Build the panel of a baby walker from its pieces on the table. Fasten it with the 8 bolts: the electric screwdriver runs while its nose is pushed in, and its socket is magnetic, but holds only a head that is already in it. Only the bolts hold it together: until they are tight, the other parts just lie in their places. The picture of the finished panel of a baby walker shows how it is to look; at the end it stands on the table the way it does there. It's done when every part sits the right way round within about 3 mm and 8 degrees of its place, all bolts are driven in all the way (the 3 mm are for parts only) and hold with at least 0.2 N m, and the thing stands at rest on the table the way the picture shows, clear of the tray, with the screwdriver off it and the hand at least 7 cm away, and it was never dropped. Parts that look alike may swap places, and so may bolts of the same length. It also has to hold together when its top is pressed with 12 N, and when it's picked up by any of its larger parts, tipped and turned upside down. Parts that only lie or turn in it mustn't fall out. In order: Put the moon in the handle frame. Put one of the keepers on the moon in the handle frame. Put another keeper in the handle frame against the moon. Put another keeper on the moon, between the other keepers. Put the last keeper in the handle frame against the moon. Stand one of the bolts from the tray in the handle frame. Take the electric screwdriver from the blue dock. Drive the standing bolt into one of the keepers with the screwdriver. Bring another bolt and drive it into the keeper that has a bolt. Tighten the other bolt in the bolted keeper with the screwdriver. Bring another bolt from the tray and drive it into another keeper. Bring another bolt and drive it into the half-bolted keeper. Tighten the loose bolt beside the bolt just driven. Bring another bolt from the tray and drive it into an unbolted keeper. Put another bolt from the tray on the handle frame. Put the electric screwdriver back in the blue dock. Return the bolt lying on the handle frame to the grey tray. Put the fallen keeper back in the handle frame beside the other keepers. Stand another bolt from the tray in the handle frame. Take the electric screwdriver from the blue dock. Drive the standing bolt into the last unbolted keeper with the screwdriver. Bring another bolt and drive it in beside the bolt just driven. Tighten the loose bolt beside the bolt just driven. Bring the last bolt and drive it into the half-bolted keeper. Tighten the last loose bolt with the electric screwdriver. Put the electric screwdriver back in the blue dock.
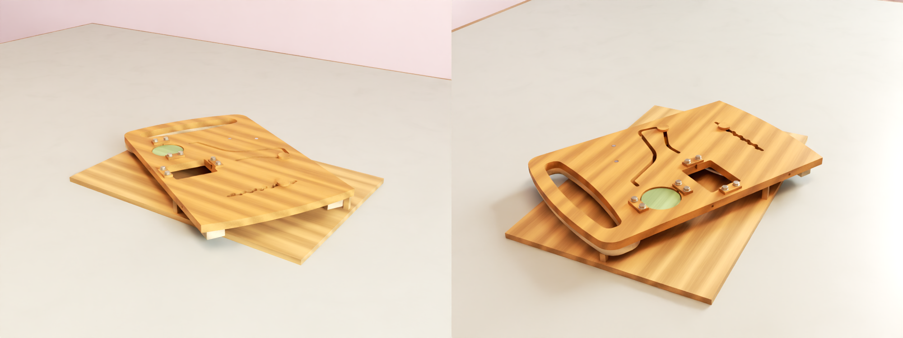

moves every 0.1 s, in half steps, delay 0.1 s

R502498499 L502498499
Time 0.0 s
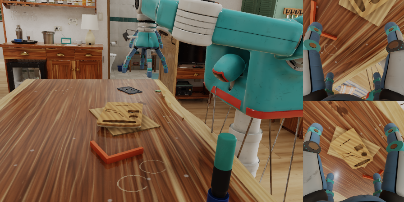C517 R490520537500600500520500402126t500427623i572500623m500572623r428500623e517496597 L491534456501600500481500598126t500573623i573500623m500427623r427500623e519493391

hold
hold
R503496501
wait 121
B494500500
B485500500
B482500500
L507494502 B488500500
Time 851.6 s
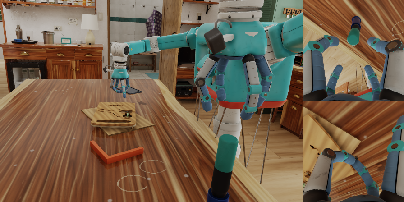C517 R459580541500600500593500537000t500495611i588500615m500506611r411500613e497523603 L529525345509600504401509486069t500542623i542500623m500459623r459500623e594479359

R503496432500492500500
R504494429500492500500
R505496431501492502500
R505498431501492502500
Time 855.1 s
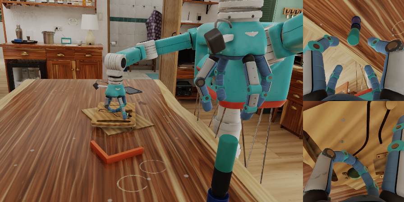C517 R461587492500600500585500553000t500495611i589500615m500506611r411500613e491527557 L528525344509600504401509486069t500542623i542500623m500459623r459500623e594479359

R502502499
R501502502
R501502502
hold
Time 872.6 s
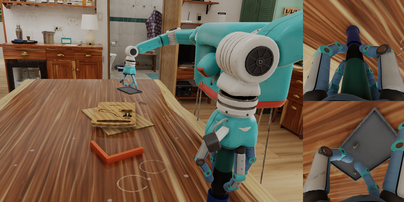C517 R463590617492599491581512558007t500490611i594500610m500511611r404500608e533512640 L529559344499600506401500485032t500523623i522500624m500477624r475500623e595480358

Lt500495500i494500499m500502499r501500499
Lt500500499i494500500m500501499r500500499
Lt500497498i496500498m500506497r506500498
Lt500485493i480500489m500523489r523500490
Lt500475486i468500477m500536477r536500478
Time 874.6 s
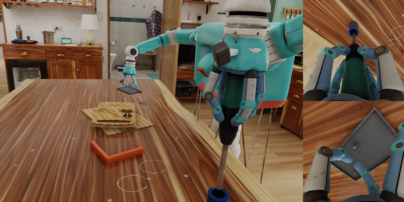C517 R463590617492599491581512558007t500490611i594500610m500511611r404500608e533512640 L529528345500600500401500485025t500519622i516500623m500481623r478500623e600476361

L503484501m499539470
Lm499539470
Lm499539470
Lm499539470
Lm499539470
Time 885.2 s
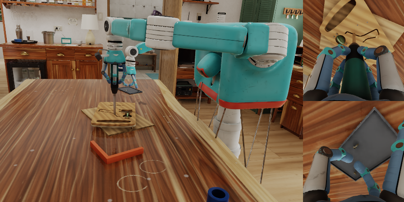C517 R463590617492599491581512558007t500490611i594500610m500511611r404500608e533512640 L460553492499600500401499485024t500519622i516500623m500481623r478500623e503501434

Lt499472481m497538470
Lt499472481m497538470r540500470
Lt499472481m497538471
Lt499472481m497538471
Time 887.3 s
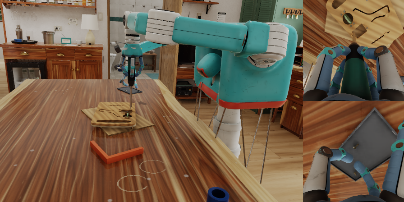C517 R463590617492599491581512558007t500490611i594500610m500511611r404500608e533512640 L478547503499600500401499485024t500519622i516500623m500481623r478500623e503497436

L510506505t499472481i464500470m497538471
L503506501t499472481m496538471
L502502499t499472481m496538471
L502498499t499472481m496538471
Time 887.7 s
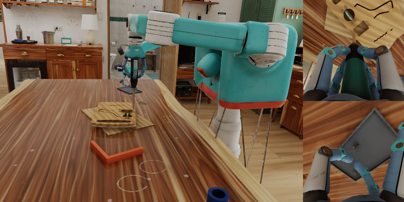C517 R463590617492599491581512558007t500490611i594500610m500511611r404500608e533512640 L479549504499600500401499485024t500519622i516500623m500481623r478500623e503498436

L502496499t499472481m496538471
L502496499t499472481m496538471
Lt499472481m496538471
Lt499472481m496538471
Lt499472481m496538471
Lt499472481m496538471
Lt499472481m496538471
Lt499472481m496538471
Lt499472481m496538471
Lt499472481m496538471
Lt499472481m496538471
Lt499472481m496538471
Lt499472481m496538471
Lt499472481m496538471
Lt499472481m496538471
Lt499472481m496538471
Lt499472481m496538471
Lt499472481m496538471
Lt499472481m496538471
Lt499472481m496538471
Lt499472481m496538471
Lt499472481m496538471
Lt499472481m496538471
Lt499472481m496538471
Lt499472481m496538471
Lt499472481m496538471
Lt499472481m496538471
Lt499472481m496538471
Lt499472481m496538471
Lt499472481m496538471
L503496501t499472481m496538471
L503500501t499472481m496538471
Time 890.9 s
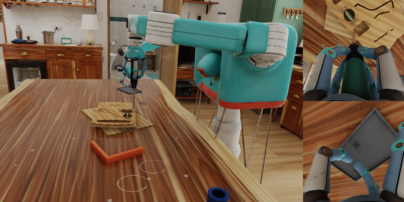C517 R463590617492599491581512558007t500490611i594500610m500511611r404500608e533512640 L479549504499600500401499485024t500519622i516500623m500481623r478500623e503499436

L502500499t499472481m496538471
L504498499t499472481m496538471
Lt499472481m496538471
L502496499t499472481m496538471
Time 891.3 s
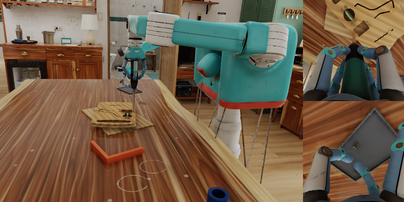C517 R463590617492599491581512558007t500490611i594500610m500511611r404500608e533512640 L479550504499600500401499485024t500519622i516500623m500481623r478500623e503499436

Lt499472481m496538471
Lt499472481m496538471
Lt499472481m496538471
Lt499472481m496538471
Lt499472481m496538471
Lt499472481m496538471
Lt499472481m496538471
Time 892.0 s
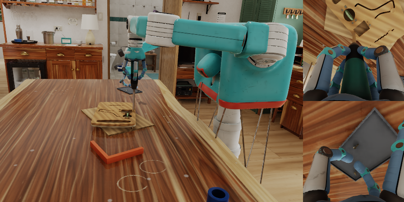C517 R463590617492599491581512558007t500490611i594500610m500511611r404500608e533512640 L479550504499600500401499485024t500519622i516500623m500481623r478500623e503499436

L502496499t499472481m496538471
L502498499t499472481m496538471
L502500499t499472481m496538471
L502500499t499472481m496538471
L500498500t499472481m496538471
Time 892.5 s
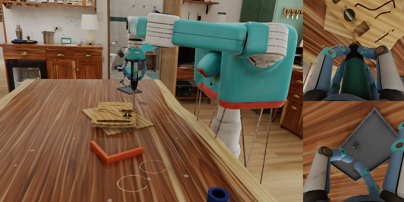C517 R463590617492599491581512558007t500490611i594500610m500511611r404500608e533512640 L479551504500600500401500485024t500519622i516500623m500481623r478500623e503499436

L500498500t499472481m496538471
L498500501t499472481m496538471
L496500499t499472481m496538471
Lt499472481m496538471
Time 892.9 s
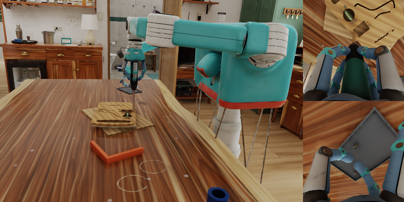C517 R463590617492599491581512558007t500490611i594500610m500511611r404500608e533512640 L479551504500600500401500485024t500519622i516500623m500481623r478500623e503500436

Lt499472481m496538471
L504498499t499472481m496538471
L508498499t499472481m496538471
L509498501t499472481m496538471
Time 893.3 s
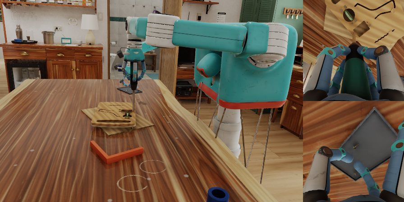C517 R463590617492599491581512558007t500490611i594500610m500511611r404500608e533512640 L479551504500600500401500485024t500519622i516500623m500481623r478500623e503500436

L509498501t499472481m496538471
Lt499472481m496538471
Lt499472481m496538471
L500498500t499472481m496538471
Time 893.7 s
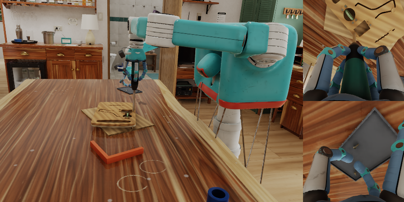C517 R463590617492599491581512558007t500490611i594500610m500511611r404500608e533512640 L480551504499600500401499485024t500519622i516500623m500481623r478500623e503500435

L497498499t499472481m496538471
Lt499472481m496538471
L500498500t499472481m496538471
Lt499472481m496538471
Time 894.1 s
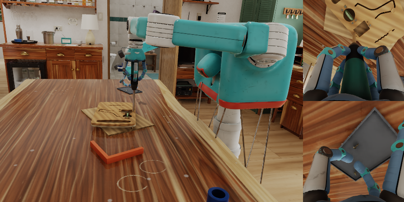C517 R463590617492599491581512558007t500490611i594500610m500511611r404500608e533512640 L479551504499600500401499485024t500519622i516500623m500481623r478500623e503500436

Lt499472481m496538471
Lt499472481m496538471e502482499
Lt499472481m496538471
L500500500t499472481m496538471
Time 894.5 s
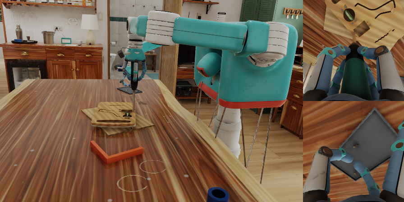C517 R463589617492599491581512558007t500490611i594500610m500511611r404500608e533511640 L479551504499600500401499485024t500519622i516500623m500481623r478500623e503498436

L500506500t499472481m496538471
L500508500t499472481m496538471
Lt499472481m496538471
Lt499472481m496538471
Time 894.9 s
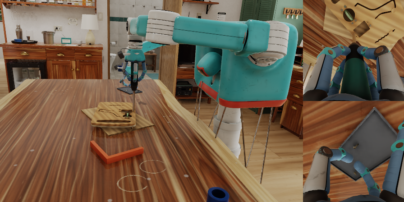C517 R463590617492599491581512558007t500490611i594500610m500511611r404500608e533511640 L479552504499600500401499485024t500519622i516500622m500481623r478500623e503498436

Lt499472481m496538471
Lt499472481m496538471
Lt499472481m496538471
Lt499472481m496538471
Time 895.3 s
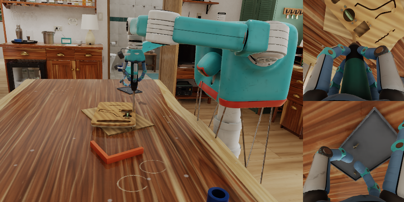C517 R463590617492599491581512558007t500490611i594500610m500511611r404500608e533511640 L479552504500600500401499485024t500519622i516500622m500481623r478500623e503498436

Lt499472481m496538471
Lt499472481m496538471
Lt499472481m496538471
Lt499472481m496538471
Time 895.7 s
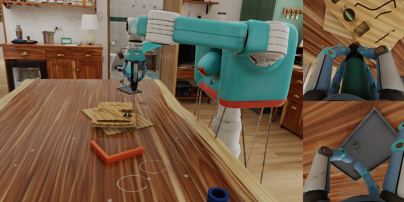C517 R463590617492599491581512558007t500490611i594500610m500511611r404500608e533511640 L479552504500600500401499485024t500519622i516500622m500481623r478500623e503498436

Lt499472481m496538471
Lt499472481m495538471
Lt499472481m495538471
Lt499472481m495538471
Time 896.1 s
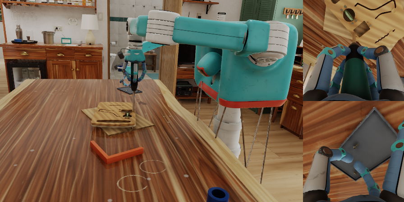C517 R463590617492599491581512558007t500490611i594500610m500511611r404500608e533511640 L479552504500600500401499485024t500519622i516500622m500481623r478500623e503498436

Lt499472481m495538471
Lt499472481m495538471
Lt499472481m495538471
Lt499472481m495538471
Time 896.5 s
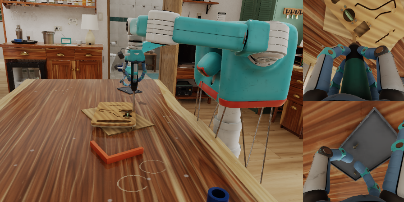C517 R463590617492599491581512558007t500490611i594500610m500511611r404500608e533511640 L479552504500600500401499485024t500519622i516500622m500481623r478500623e503498436

L502496499500496500500t499472481m495538471
L502494499500494500500t499472481m495538471
L502492499500494500500t499472481m495538471
L502490499500496500500t499472481m495538471
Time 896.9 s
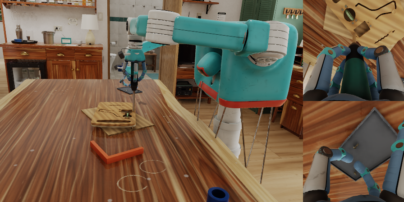C517 R463590617492599491581512558007t500490611i594500610m500511611r404500608e533511640 L479552504500600500402500482024t500519622i516500623m500481623r478500623e503498436

Lt499472481m495538471
L503488501t499472481m495538471
L503486501t499472481m495538471
Lt499472481m495538471
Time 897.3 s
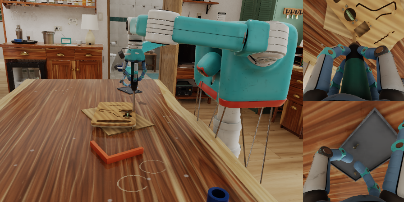C517 R463590617492599491581512558007t500490611i594500610m500511611r404500608e533511640 L479551504500600500402500481024t500519622i516500623m500481623r478500623e503498436

L502492499t499472481m495538471
Lt499472481m495538471
Lt499472481m495538471
L503492501t499472481m495538471
Lt499472481m495538471
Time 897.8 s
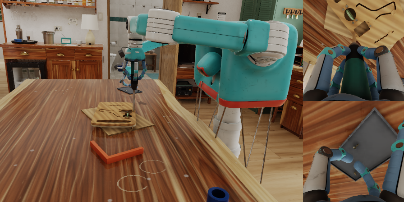C517 R463590617492599491581512558007t500490611i594500610m500511611r404500608e533511640 L479551504500600500402500481024t500519622i516500623m500481623r478500623e503497436

Lt499472481m495538471
L502496499t499472481m495538472
Lt499472481m495538472
Lt499472481m495538472
Lt499472481m495538472
Lt499472481m495538472
Lt499472481m495538472
Lt499472481m495538472
Lt499472481m495538472
Lt499472481m495538472
Lt499472481m495538472
Lt499472481m495538472
Lt499472481m495538472
Lt499472481m495538472
Lt499472481m495538472
Lt499472481m495538472
Lt499472481m495538472
Lt499472481m495538472
Lt499472481m495538472
Lt499472481m495538472
Lt499472481m495538472
Lt499472481m495538472
Lt499472481m495538472
Lt499472481m495538472
Lt499472481m495538472
Lt499472481m495538472
Lt499472481m495538472
Lt499472481m495538472
Lt499472481m495538472
Lt499472481m495538472
Lt499472481i465501471m495538472
Lt499472481m495538472
Lt499472481m495538472
Lt499472481m495538472
Lt499472481m495538472
Lt499472481m495538472
Lt499472481m495538472
Lt499472481m495538472
Lt499472481m495538472
Lt499472481m495538472
Lt499472481m495538472
Lt499472481m495538472
Lt499472481m495538472
Lt499472481m495538472
Lt499472481m495538472
Lt499472481m495538472
Lt499472481m495538472
Lt499472481m495538472
Lt499472481m495538472
Lt499472481m495538472
Lt499472481m495538472
Lt499472481m495538472
Lt499472481m495538472
Lt499472481m495538472
Lt499472481m495538472
R498500501 Lt499472481i465501471m495538472
R494506502500498500500 Lt499472481i465501471m495538472
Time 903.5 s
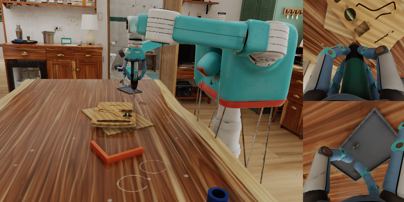C517 R463590617492599491581512558007t500490611i594500610m500511611r404500608e533512640 L479551504500600500402500481024t500519622i516500623m500481623r478500623e503497436

R489514506t500501499i501500499m500499499r501500501 Lt499472481i465501471m495538472
R485522507500496500500r502500502 Lt499472481i465501471m495538472
R487526506i501500499 Lt499472481i465501471m495538472r540501470
R493520504i501500499r502500502 Lt499472481i465501471m495538472r540501470
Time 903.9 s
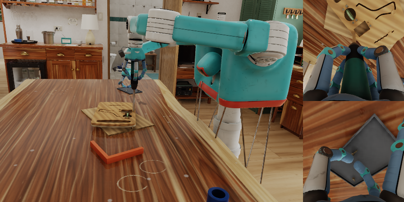C517 R461594618493599490580512559006t500490611i594500611m500510611r404500609e531515639 L479551504500600500402500481024t500519622i516500623m500481623r478500623e503497436

R499512503m500499500 Lt499472481i465501471m495538472r540501470
R503506501 Lt499472481i465501471m495538472r540501470
R503504501 Lt499472481i465501471m495538472r540501470
R502502499 Lt499472481i465501471m495538472r540501470
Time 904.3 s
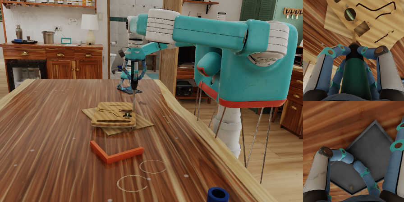C517 R459598619492599491579512560005t500490610i593500612m500509610r406500611e529517638 L479551504500600500402500481024t500519622i516500623m500481623r478500623e503497436

R502502499r499500499 Lt499472481i465501471m495538472r540501470
Lt499472481i465501471m495538472r540501470
R502502499r500500499 Lt499472481i465501471m495538472r540501470
Rr501500501 Lt499472481i465501471m494538472r540501470
Lt499472481i465501471m494538472r540501470
Lt499472481i465501471m494538472r540501470
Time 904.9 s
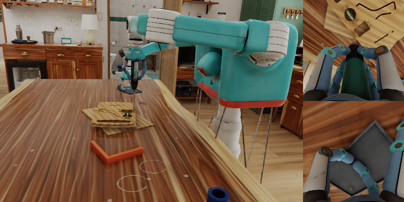C517 R459598619492599491579512560004t500491610i593500611m500508609r406500610e529517638 L479551504500600500402500481024t500519622i516500623m500481623r478500623e503497436

Rr501500500 Lt499472481i465501471m494538472r540501470
Rt500502499i501500499m500499500r500500499 Lt499472481i465501471m494538472r540501470
Rt500503498i498500501m500497499r502500502 Lt499472481i465501471m494538472r540501470
Ri497500503r505500504 Lt499472481i465501471m494538472r540501470
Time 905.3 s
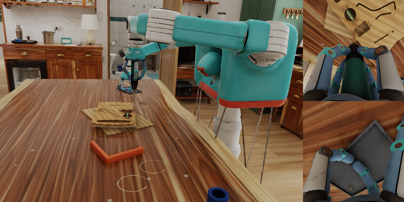C517 R459598619492599491579512560003t500491610i593500611m500508609r408500611e529517638 L479551504500600500402500481024t500519622i516500623m500481623r478500623e503497436

Rt500502499i496500503 Lt499472481i465501471m494538472r540501470
Ri495500503 Lt499472481i465501471m494538472r540501470
Ri495500504m500498499 Lt499472481i465501471m494538472r540501470
Lt499472481i465501471m494538472r540501470
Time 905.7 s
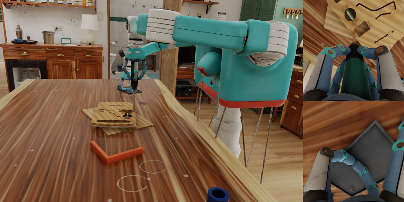C517 R459598619492599491579512560000t500493609i593500612m500506608r411500615e529517638 L479551504500600500402500481024t500519622i516500623m500481623r478500623e503497436

Lt499472481i465501471m494538472r540501470
Ri494500505r502500501 Lt499472481i465501471m494538472r540501470
Rt500502500 Lt499472481i465501471m494538472r540501470
Lt499472481i465501471m494538472r540501470
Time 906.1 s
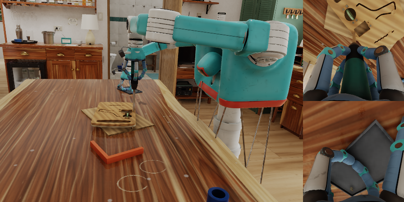C517 R459598619492599491579512560000t500493609i592500612m500506609r411500615e529517638 L479551504500600500402500481024t500519622i516500623m500481623r478500623e503497436

Lt499472481i465501471m494538472r540501470
R502500499m500498499 Lt499472481i465501471m494538472r540501470
R502494499503500497500i495500503m500498500r501500501 Lt499472481i465501471m494538472r540501470
R502488499508500493500t500501500i496500503m500499500r499500500 Lt499472481i465501471m494538472r540501470
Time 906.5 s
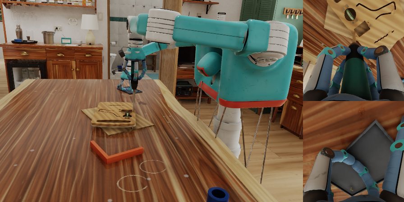C517 R459598619492599491579511560000t500494610i592500613m500506609r412500615e529517638 L479551504500600500402500481024t500519622i516500623m500481623r478500623e503497436

R500480500510500491500i498500501 Lt499472481i465501471m494538472r540501470
R500474500510500491500i498500502r498500498 Lt499472481i465501471m494538472r540501470
R502478499508500493500i499500501m500499500r497500498 Lt499472481i465501471m494538472r540501470
R502484499505500496500i499500500r496500497 Lt499472481i465501471m494538472r540501470
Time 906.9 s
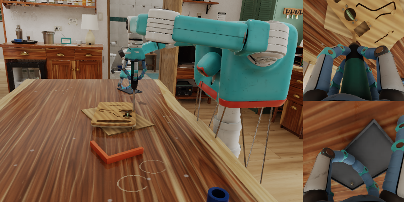C517 R459595619498600497580503560000t500494610i588500615m500506610r413500616e527516636 L479551504500600500402500481024t500519622i516500623m500481623r478500623e503497436

Ri503500498 Lt499472481i465501471m494538472r540501470
R502494499502500499500 Lt499472481i465501471m494538472r540501470
Ri501500499r498500498 Lt499472481i465501471m494538472r540501470
Ri502500498 Lt499472481i465501471m494538472r540501470
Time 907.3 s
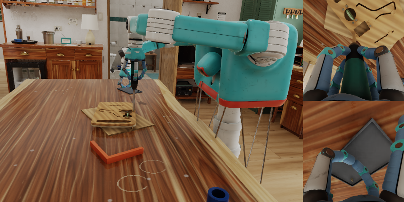C517 R459593619500600500580500560000t500494610i590500614m500506610r409500613e526516636 L479551504500600500402500481024t500519622i516500623m500481623r478500623e503497436

R503496501 Lt499472481i465501471m494538472r540501470
Lt499472481i465501471m494538472r540501470
Lt499472481i465501471m494538472r540501470
Rr496500497 Lt499472481i465501471m494538472r540501470
Lt499472481i465501471m494538472r540501470
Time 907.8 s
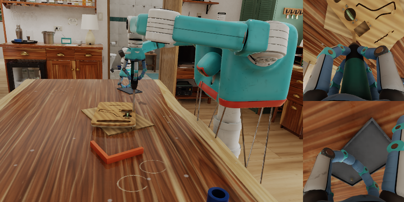C517 R460593619500600500580500560000t500494610i588500615m500506610r412500615e526516636 L479551504500600500402500481024t500519622i516500623m500481623r478500623e503497436

R508490497495500504500i504500497 Lt499472481i465501471m494538472r540501470
R523478494485500513500t500498500m500502500r497500497 Lt499472481i465501471m494538472r540501470
R527474493482500514500t500496501m500504501r497500497 Lt499472481i465501471m494538472r540501470
R518482496490500508500t500496501i503500497m500505501r497500497 Lt499472481i465501471m494538472r540501470
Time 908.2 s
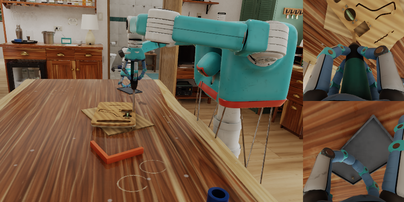C517 R461591618496600495580506560000t500494610i590500614m500506610r408500612e530513639 L479551504500600500402500481024t500519622i516500623m500481623r478500623e503497436

Ri503500497r495500495 Lt499472481i465501471m494538472r540501470
R499498498i503500497 Lt499472481i465501471m494538472r540501470
Ri503500498 Lt499472481i465501471m494538472r540501470
Lt499472481i465501471m494538472r540501470
